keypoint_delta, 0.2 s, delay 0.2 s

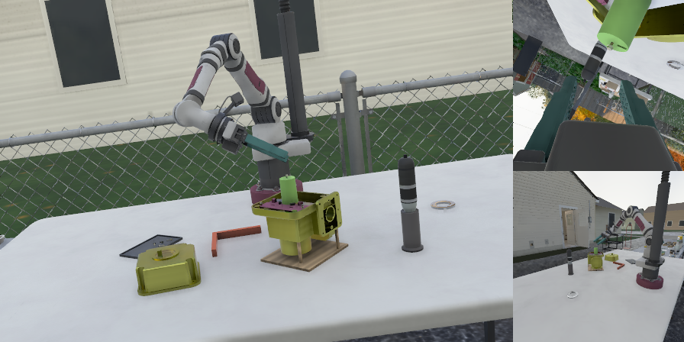R 24 255 1205, 85 48 -22, 3 36 93, 44. Camera 1258, -3 23 97, 99 14 0

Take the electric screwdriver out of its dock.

R578469490498527519439565511
